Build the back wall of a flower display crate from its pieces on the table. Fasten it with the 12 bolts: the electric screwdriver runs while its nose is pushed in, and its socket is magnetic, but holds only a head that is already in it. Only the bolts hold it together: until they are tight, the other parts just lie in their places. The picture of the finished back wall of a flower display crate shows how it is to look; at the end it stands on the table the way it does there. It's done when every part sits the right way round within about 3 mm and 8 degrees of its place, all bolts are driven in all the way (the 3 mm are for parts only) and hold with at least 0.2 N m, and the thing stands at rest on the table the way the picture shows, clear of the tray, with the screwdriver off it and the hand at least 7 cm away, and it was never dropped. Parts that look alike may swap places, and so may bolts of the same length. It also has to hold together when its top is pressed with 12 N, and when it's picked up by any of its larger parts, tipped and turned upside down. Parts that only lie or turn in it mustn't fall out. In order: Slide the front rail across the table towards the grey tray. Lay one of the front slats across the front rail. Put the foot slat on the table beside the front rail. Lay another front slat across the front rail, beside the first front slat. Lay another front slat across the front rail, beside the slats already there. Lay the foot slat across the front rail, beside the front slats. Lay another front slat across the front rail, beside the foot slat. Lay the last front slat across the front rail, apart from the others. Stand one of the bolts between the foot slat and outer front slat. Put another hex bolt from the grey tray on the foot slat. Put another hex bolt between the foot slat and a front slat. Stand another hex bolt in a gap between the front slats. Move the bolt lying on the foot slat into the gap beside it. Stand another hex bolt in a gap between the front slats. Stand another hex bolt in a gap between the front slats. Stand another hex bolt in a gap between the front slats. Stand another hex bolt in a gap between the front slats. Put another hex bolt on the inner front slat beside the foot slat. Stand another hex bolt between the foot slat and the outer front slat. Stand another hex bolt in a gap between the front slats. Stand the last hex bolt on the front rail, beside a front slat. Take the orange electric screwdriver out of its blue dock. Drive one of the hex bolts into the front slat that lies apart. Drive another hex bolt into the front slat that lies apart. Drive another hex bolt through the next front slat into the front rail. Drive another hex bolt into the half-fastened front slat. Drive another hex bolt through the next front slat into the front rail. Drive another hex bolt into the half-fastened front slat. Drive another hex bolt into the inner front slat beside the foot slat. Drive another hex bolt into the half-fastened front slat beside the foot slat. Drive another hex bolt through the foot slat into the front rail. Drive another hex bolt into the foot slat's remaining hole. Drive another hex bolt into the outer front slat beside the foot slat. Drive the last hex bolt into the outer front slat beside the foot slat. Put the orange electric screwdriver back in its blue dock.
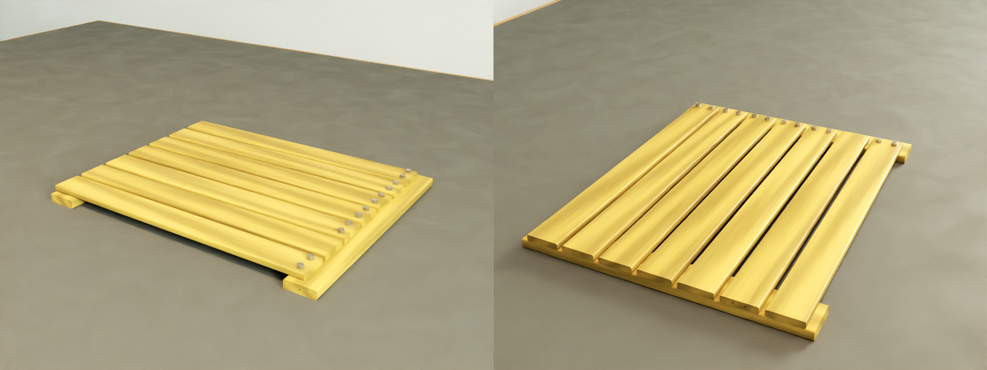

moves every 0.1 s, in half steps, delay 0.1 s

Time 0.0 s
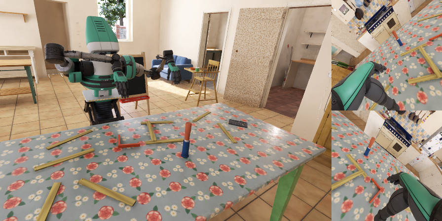C522 R435586532500600500551500414096t515488623i521606624m504606625r487607622l472604602e345530517 L514579606500600500449500586096t515512623i521394624m504394625r487393622l472396602e477584688

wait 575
R500502500 L500502500e501508496
R500516500e506532489 L500514500e508536480
R502534498e510564478 L502532498e513568467
R501550496502500502500e512584471 L503548495502500502500e517588456
R501552496e515588472 L501552496e519594453
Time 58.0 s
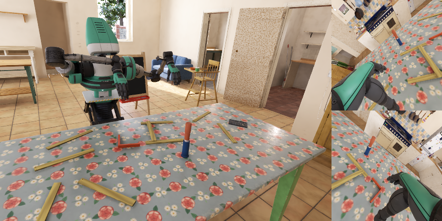C522 R435590533500600500551500414096t515488623i521606624m504606625r487607622l472604602e346537515 L514583606500600500449500586096t515512623i521394624m504394625r487393622l472396602e478591684

R500552500e515584474 L500550498e517592456
R498544502e514574479 L498544502e516582460
R499526504e513556483 L499528504e517564464
R499508504498500498500 L499510504498500498500e514540470
L498498502
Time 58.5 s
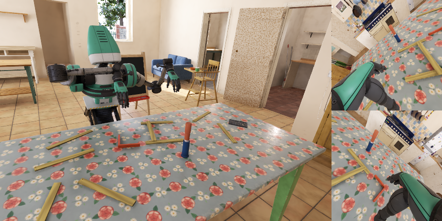C522 R435603532499600501551501414096t515488623i521606624m504606625r487607622l472604602e350557508 L514596606500600501449499586096t515512623i521394624m504394625r487393622l472396602e482614672

hold
hold
R498502500
hold
hold
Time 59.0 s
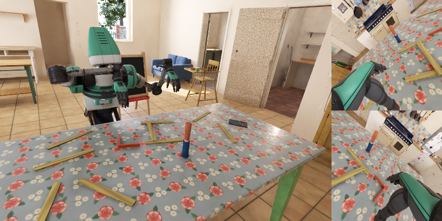C522 R435602533500600500551500414096t515488623i521606624m504606625r487607622l472604602e350558508 L514595606501600499449501586096t515512623i521394624m504394625r487393622l472396602e483616671

hold
hold
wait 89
Li498500500m500512501r500507501l500501500
Li496500500m500543488r500533498l502518507
Li495500500m501558464r502561474l505549500
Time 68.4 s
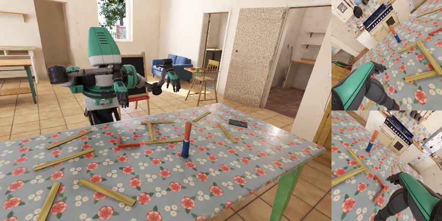C522 R435602532500600500551500414096t515488623i521606624m504606625r487607622l472604602e350558508 L514595606500600500449501586096t515512623i521394624m504396626r487395622l472396602e483616671

Lm502543455r502554453l507562474
Li498500500m502519466r504530452l505543455
Lr502507473l503515462
Lm500502493r500501492l501500480
Lm500501495r500500495
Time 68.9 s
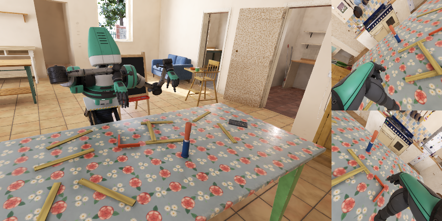C522 R435602532500600500551500414096t515488623i521606624m504606625r487607622l472604602e350558508 L514595606500600500449501586072t515512623i516395624m506456579r490460572l478462567e483616671

Ll501500496
Lr500499497
Lr500500498l500500499
Lr500500499
Ri499500500m500493500r500499500
Ri497500500m500467494r500480501l501492504
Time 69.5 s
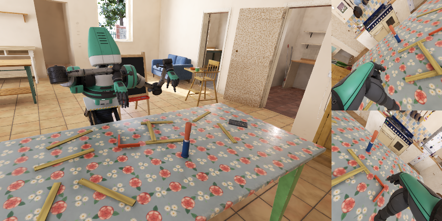C522 R435602532500600500551500414096t515488623i521606624m504606625r487607622l472604602e350558508 L514595606500600500449501586072t515512623i515394624m506457574r490460566l479461559e483616671

Ri495500500m501445473r501448487l503463506
Ri495500500m502449457r502438457l507439486
Rm502473461r502459447l506447460
Rm501492478r502486461l505474456
Rm500498492r501498487l501496474
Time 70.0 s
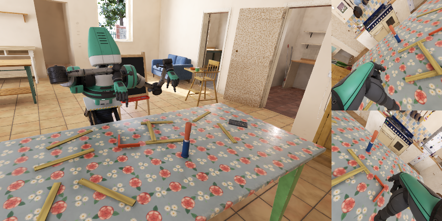C522 R435602532500600500551500414072t515488623i515605624m506544582r489540575l479539579e350558508 L514595606500600500449501586072t515512623i515394624m506457574r490460566l479461559e483616671

Rm500499495r500500498l500500492
Rr500500498l500500498
Rr500500498l500500498
Rr500500498
Rr500500498l500500498
Rl500500498
hold
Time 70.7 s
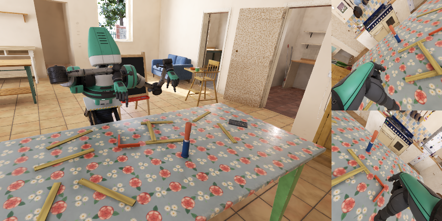C522 R435602532500600500551500414072t515488623i515605624m506543575r490540566l479539561e350558508 L514595606500600500449501586072t515512623i515394624m506457574r490460566l479461559e483616671

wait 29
L500498498
L498498490500502500500e504502491
L497498478498506500500
L497498466494510499500e509500486
L496498454492514500500e512500481
L494498440492516500500e517498476
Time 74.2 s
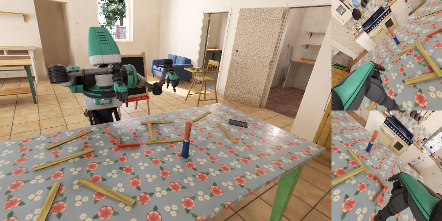C522 R435602533500600500551500414072t515488623i515605624m506543575r490540566l478539560e350558508 L514595603500600499451501587072t515512623i515394624m506457574r490460566l479461559e484615669

L490496431492520500500e519494472
Re502506498 L484494424489522498500e520494469
L481492418487522499500e522490467
L476494413487524499500e522490467
L473492410487524499500e521486465
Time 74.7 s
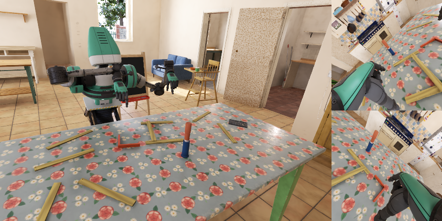C522 R435603533500600500551500414072t515488623i515605624m506543575r490540566l478539560e350559508 L510594583500600490469509595072t515512623i515394624m506457574r490460566l479461559e490613661

L469492410489524498500e521482465
L467494413489522498500
L466498417489520498500e518480470
L467500423489520498500
L469502429489518498500e515480472
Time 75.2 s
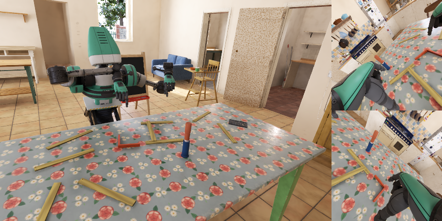C522 R435602533500600500551500414072t515488623i515605624m506543575r490540566l478539560e350558508 L503593559499598482490517598072t515512623i515394624m506457574r490460566l479461559e496606653

L472504434491514498500e514474481
L476508442493512497500e513474483
L481508451493510497500e510474488
L487510456494508499500e507476492
L490512463494506499500e505476497
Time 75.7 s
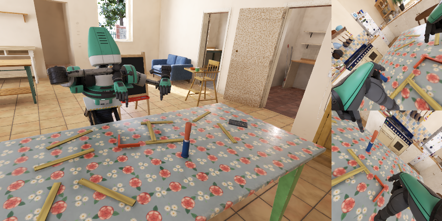C522 R435602532500600500551500414072t515488623i515605624m506543575r490540566l478539560e350559508 L496594542498597477503523597072t515512623i515394624m506457574r490460566l479461559e500600646

L494512471e506478499
L497512478498502498500e504482499
L500508482498502498500e502484502
L501506487
L500506492498500500500e502492502
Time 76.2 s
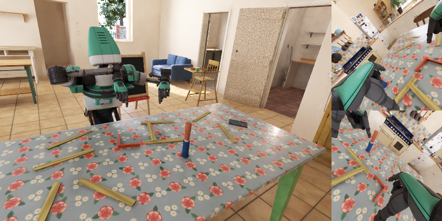C522 R435602532500600500551500414072t515488623i515605624m506543575r490540566l478539560e350558508 L495597535499597475507525597072t515512623i515394624m506457574r490460566l479461559e501594645

hold
L500500498
hold
hold
hold
hold
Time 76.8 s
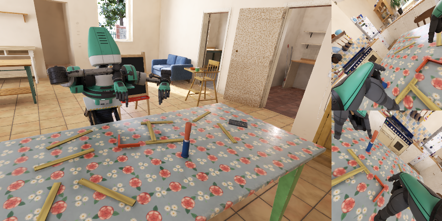C522 R435602532500600500551500414072t515488623i515605624m506543575r490540566l478539560e350559508 L495598533498597474507526596072t515512623i515394624m506457574r490460566l479461559e501593645

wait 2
Lt500498501i500502501
Lt500493502i500507502
Lt500488501i500512501
Lt500487501i500512501
Li499508498
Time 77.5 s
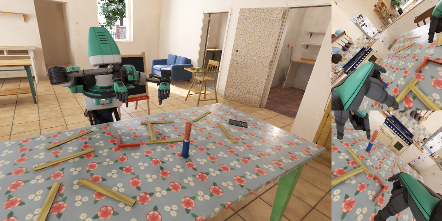C522 R435602532500600500551500414072t515488623i515605624m506543575r490540566l478539560e350559508 L495598533498597474507526596057t515503625i515406626m506457574r490460566l479461559e501593645

Lt500495499i499509490
Lt500496495i500511483
Lt500493489i501510484
Lt501489483i501503492
Lt501490486i501503497
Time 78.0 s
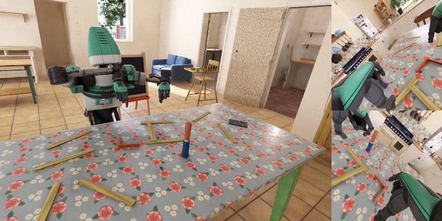C522 R435602532500600500551500414072t515488623i515605624m506543575r490540566l478539560e350559508 L495598533498597474507526596036t515490617i516422609m506457574r490460566l479461559e501593645

Lt499495497
Lt500492502i502511497m500500498r500500498l500500499
Lt501484498i503518494m500500497r500500497l500500497
Lt501479493i503519492m500500497r500500497l501500497
Lt501486492i501510497m500500497r500500497
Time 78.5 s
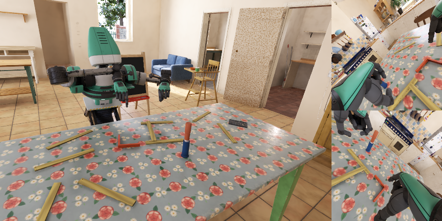C522 R435602532500600500551500414072t515488623i515605624m506543575r490540566l478539560e350559508 L495598533498597474507526596011t517473609i518437603m506457572r490460564l479461557e501593645

Lt500512500i498485506m500500502r500500502l500500502
Lt500517502i497483507m500500502r500500502
Li498486504
Lm500500502r500500502l500500501
hold
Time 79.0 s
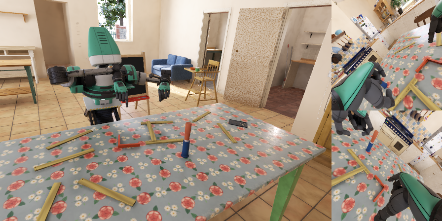C522 R435602532500600500551500414072t515488623i515605624m506543575r490540566l478539560e350559508 L495598533498597474507526596023t517480606i517426607m506457572r490460565l479461559e501593645

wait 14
R498502502502500502500
R494506509507498505500
R489510515514498507500e494498499
R486514521518496508500e490494500
R481516528522496510500e488494501 Le500502500
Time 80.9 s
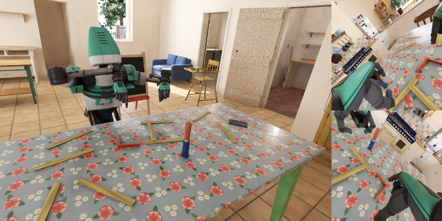C522 R434604534497600506552506415072t515488623i515605624m506543575r490540566l478539560e349559508 L495598533498597474507526596024t517481606i517426607m506457574r490460566l479461559e501593645

R477520536527496511500e487498499
R476518540533496513500e485502497 Le504510497
R475508546539494512500e482492500
R469510556546496515500e481500498 Le502508498
R470494561548498512500e480492500
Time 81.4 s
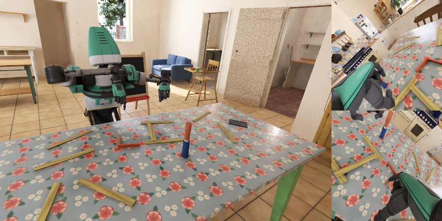C522 R428609545486594532553534423072t515488623i515605624m506543575r490540566l478539560e346558507 L495599533498597475507525597024t517481606i517426607m506457574r490460566l479461559e501593645

R469492568554498513500e479500498 Le502506498
R472474571557500510500e475494499
R476466572563504509500e475500497 Le500506498
R482444571565506507500e471494500
R487436566569510506500e473502498
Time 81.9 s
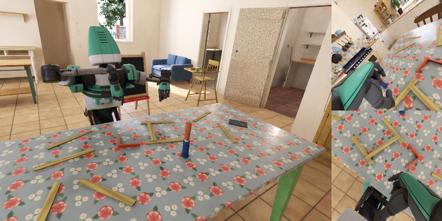C522 R420602565478565573548572450072t515488623i515605624m506543575r490540566l478539560e340556507 L495598533499596474507526596024t517481606i517426607m506457574r490460566l479461559e501592646

R495418556570514504500e471498500 Le502498500
R504406548572518501500e470498502
R511402534572522503500e473506499 Le503512495
R522386516570524502500e472496502
R522386506567524498500e474492503
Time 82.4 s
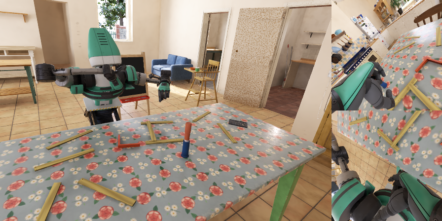C522 R420579580490508599542591497072t515488623i515605624m506543575r490540566l478539560e332556508 L495599533498597474506526596024t517481606i517426607m506457574r490460566l479461559e502594645

R523392493563524499500e476498503 Le500502500
R528392478561526497500e477494505
R533400462559528498500e478496505
R533402452555528499500e479492506
R530414447551530501500e481494506
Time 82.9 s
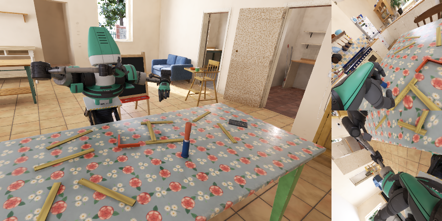C522 R428547577512454588547580536072t515488623i515605624m506543575r490540566l478539560e326553509 L495598533498597474507526596024t517481606i517426607m506457574r490460566l479461559e501592646

R530424440547530502500e481496506
R527432435544528503500e483494506
R524446432542528504500e482498504
R521452434538526504500e483494506
R518466439534522505500e487498505
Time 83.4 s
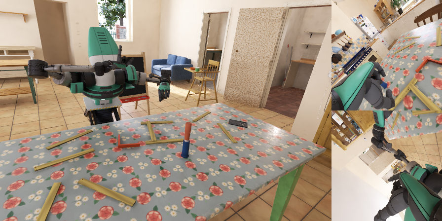C522 R436528561530425559556564552072t515488623i515605624m506543575r490540566l478539560e321552511 L495598533498597474507526596024t517481606i517426607m506457574r490460566l479461559e501593645

R514472442530520506500e488500502
R511476447526518507500e486498503
R507482456522514506500e489496504
R507492464517512505500
R506490472515510503500e494500501
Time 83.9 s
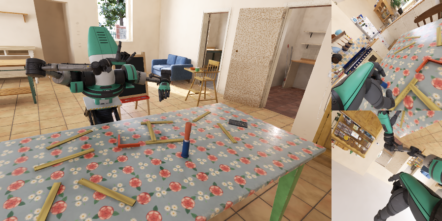C522 R441519543544415528564552557072t515488623i515605624m506543575r490540566l478539560e318551512 L495598533498597474507526596024t517481606i517426607m506457574r490460566l479461559e501592646

R502492481511506502500
R498496492
R500500498
R500498500500502500500
hold
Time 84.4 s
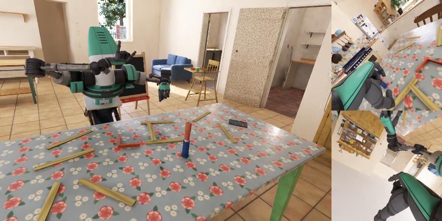C522 R442518538546414519566548558072t515488623i515605624m506543575r490540566l478539560e318551512 L495598533498597474507526596024t517481606i517426607m506457574r490460566l479461559e501592646

R500500500
hold
hold
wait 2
R500500500502498502500
R503504495506498507500
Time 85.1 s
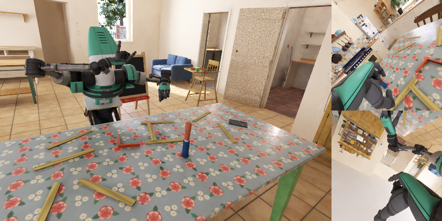C522 R442518538547414519566548557072t515488623i515605624m506543575r490540566l478539560e317551512 L495598533498597474507526596024t517481606i517426607m506457574r490460566l479461559e501592646

R506508491511498512500e497510496
R507512484513498516500e496520493
R509518476521500520500e496524491
R510520469525500523500e494524491
R509524463530502526500e492528491
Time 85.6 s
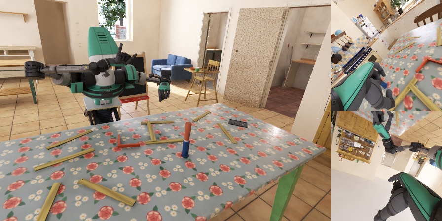C522 R444521533558419508559549565072t515488623i515605624m506543575r490540566l478539560e317554511 L495598533498597474507526596024t517481606i517426607m506457574r490460566l479461559e501593645

R508528451537504529500e492534491
R508528439543508528500e490538492
R503530428547512527500e488540492 Le500502500
R498530421552516526500e486540493
R489524417556520521500 Le497490505
